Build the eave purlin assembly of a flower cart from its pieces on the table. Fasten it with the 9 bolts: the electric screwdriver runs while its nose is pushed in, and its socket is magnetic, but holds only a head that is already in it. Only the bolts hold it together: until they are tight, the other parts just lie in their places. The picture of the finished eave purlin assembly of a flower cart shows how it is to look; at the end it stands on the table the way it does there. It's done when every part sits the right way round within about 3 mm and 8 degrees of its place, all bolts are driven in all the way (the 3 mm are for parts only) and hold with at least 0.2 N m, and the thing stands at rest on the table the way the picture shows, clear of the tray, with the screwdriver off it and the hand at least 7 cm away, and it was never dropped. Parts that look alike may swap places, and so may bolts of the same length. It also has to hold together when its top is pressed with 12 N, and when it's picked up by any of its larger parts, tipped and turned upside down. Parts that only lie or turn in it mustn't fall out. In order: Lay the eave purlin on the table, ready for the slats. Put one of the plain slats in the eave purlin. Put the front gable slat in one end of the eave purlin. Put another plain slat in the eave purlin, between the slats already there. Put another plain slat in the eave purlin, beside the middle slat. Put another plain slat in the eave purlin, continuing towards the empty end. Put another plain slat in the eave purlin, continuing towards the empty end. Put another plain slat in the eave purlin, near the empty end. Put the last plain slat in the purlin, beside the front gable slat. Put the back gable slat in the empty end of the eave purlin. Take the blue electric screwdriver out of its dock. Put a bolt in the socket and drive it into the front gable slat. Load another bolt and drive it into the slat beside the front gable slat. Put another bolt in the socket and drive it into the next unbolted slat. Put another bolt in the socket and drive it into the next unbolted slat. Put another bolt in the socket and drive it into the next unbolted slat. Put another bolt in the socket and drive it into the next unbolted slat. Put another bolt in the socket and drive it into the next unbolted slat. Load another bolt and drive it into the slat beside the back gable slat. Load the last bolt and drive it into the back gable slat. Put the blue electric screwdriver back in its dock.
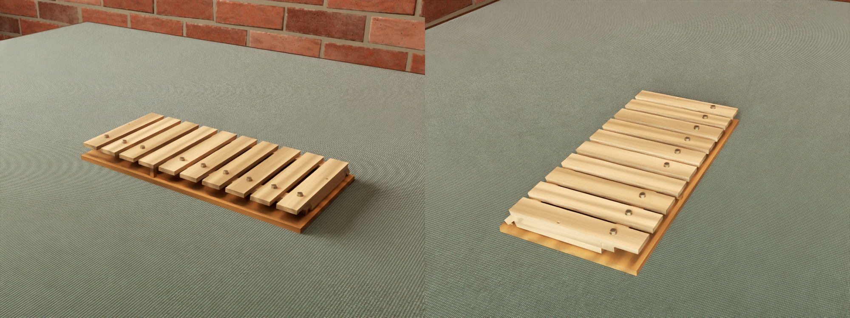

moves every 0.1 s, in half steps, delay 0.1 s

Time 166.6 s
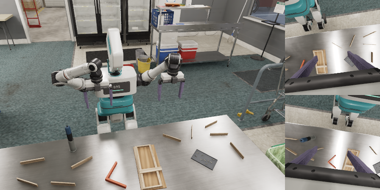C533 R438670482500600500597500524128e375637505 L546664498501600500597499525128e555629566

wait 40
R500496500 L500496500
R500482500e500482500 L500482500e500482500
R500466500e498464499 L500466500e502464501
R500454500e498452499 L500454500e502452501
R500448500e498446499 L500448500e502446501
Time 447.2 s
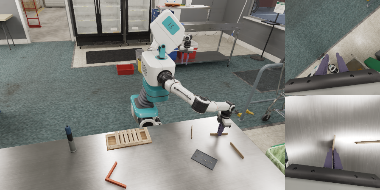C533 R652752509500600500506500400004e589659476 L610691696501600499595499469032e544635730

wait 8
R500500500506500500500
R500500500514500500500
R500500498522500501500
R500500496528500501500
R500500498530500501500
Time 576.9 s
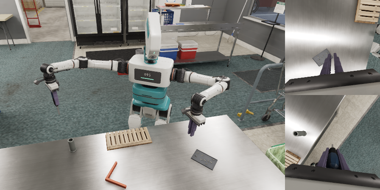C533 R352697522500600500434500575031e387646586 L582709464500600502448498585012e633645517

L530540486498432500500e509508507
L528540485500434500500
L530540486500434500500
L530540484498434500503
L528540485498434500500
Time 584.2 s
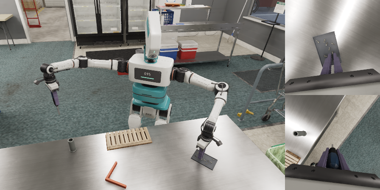C533 R352697522500600500434500575031e387645587 L601750454499600500433499426010e634657516

L498516500
L500512500
L500508500
L500506500
L500506500500498500500
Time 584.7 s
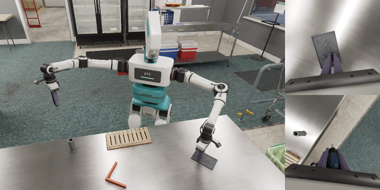C533 R352697522500600500434500575031e387645587 L601753454499600500434499425010e633658515

L500506500500498500491e498494498
Re500504498
Le500498500
hold
hold
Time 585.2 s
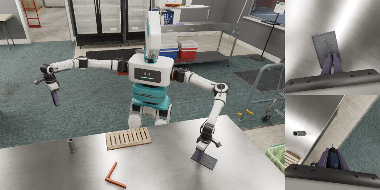C533 R352697522500600500434500575031e386646587 L601753454499600499435499424009e633657515

hold
hold
hold
hold
hold
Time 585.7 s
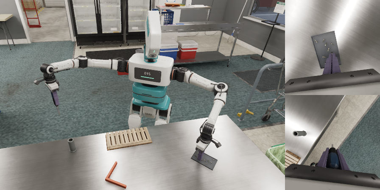C533 R351697522500600500434500575031e386645587 L600753454499600499435499424001e633657515

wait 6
R504496497 L502502502
R513494494 L502494502
R526490489500502500500 L496482503500504502500
R543486481 L484470502499512506500
R560482473500502500500 L466464502501522512500
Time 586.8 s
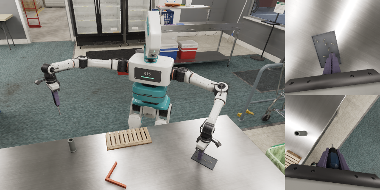C533 R354696521500600500435500576031e386645587 L600751454499600499434499425002e633657516

R575480465500502500500 L445462503502532518500
R583482462 L429466505501542524500
R588484458500502498500 L415470506501552528500
R588488458500504498500 L406476509498556532500
R588492456 L402480508496556534500
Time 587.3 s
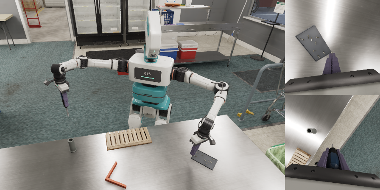C533 R375692511499600500436500577031e388643583 L584742455481598503414485451002e633656515

R590496457500502500500e514486465 L402484508492554535500
R590498457 L400490508485552536500
R590498459500502500500 L400492508481552536500
R590500459498504500500 L402492508481552538500
R590500459 L402492508479550538500
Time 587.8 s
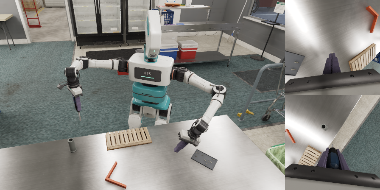C533 R399691499499600500438499579031e392640572 L557738457454588511411454502002e628660510

R590500459500502498500 L405494506477548539500
R590498459 L405494506473544539500e472530482
R588498456500502500500e541486449 L405494506471542541500
R590498457500504500500 L404490508467540540500
R590496457 L404488508465538542500
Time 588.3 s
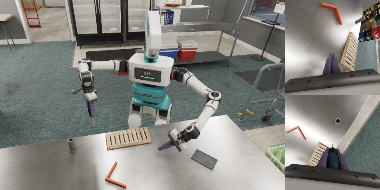C533 R424691488500600500440500580031e401638558 L530736459432570519445433549002e620668505

R590502459498502500500 L404490508463536542500
R588504458498502500500 L406492509462534544500
R588508458 L406494509460530543500
R587512460498502500500 L408498509458526543500
R585514462498504500500 L408502507458522543500
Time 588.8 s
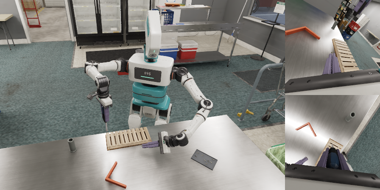C533 R446692477499600500442500582031e417637543 L506734461416549524489441580002e607683502

R579516463 L408506507456520545500
R571520466500502500500 L410508507456516543500
R554522474 L418510508459512537500
R536520482 L431508508468510530500
R517516492 L447508508477506521500
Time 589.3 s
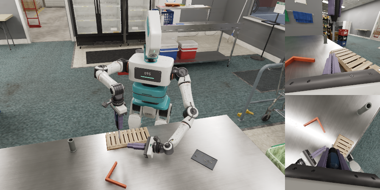C533 R468697467499600500444499583031e434639532 L481736463407523528523480595002e584698504

R506512497 L463504506484504512500
R502508498 L479502504493502505500
R502504500 L490500501498500502500
hold
L500500502
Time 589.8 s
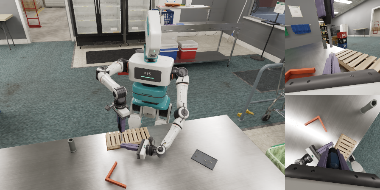C533 R472702465500600500444500583031e436641531 L470737464405513529529499596002e572701505

hold
hold
hold
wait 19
R500500500
R498502500
